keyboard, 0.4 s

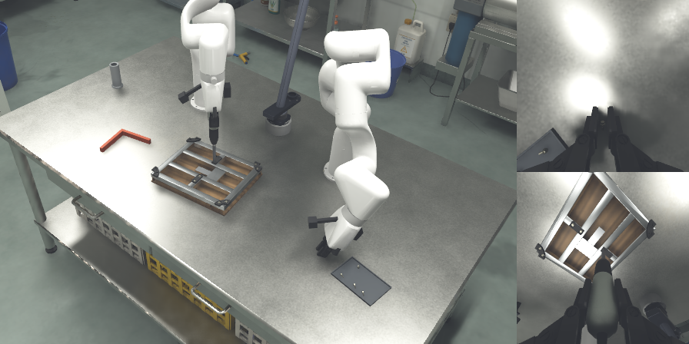R -111 995 1402, 0 100 0, -16 0 99, 31. L 240 1200 1035, -43 90 -2, -5 0 100, 13. Camera 1989, 2 66 75, 100 -3 0

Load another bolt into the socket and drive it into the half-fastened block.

R> x31 L> r1
